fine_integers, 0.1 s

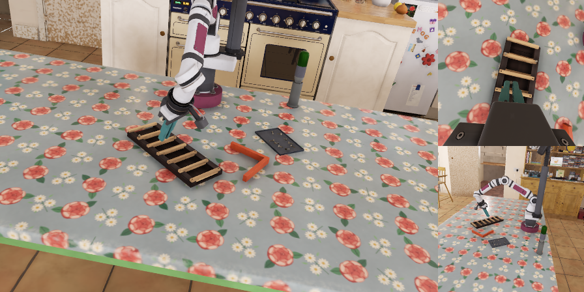R 422 -30 63, -34 -30 -89, -83 54 13, 6. Camera 1395 191 644, -86 -6 -51, -13 98 12
42161,-3025,6341,13177,-23383,1340,615

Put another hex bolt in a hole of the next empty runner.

42545,-6087,6032,11427,-23525,3091,518
